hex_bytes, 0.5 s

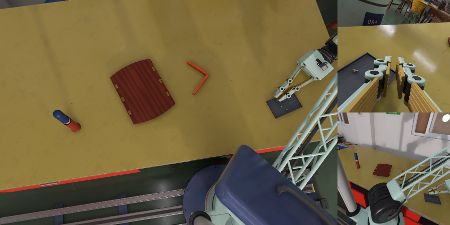R 519 1180 451, -71 37 -60, -70 -27 66, 11. Base. Camera 1235, -1 95 30, 100 1 0

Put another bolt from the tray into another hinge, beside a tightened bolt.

82266A80C550879B7BF03800800800
